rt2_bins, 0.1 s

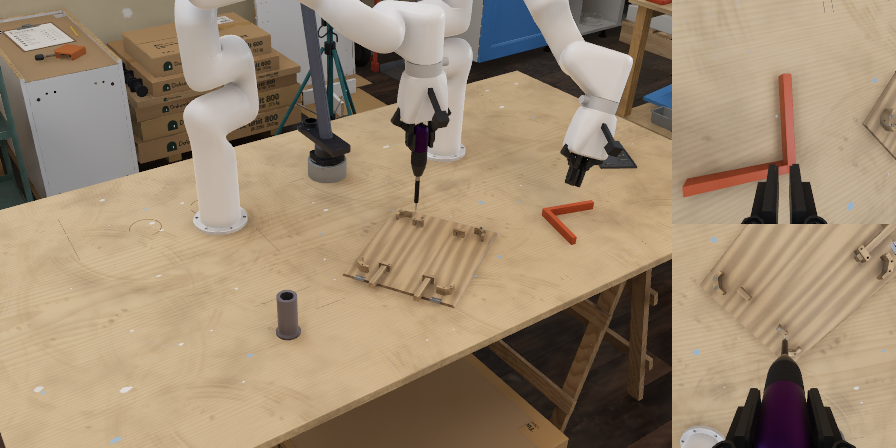R 328 35 234, 0 2 -100, -23 -97 -2, 35. L 485 366 117, 14 -40 -91, -30 -89 35, 8. Camera 1516 -924 983, -71 45 -54, 53 85 0

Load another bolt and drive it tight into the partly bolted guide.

0 127 128 127 128 128 128 254 125 146 128 129 138 142 229
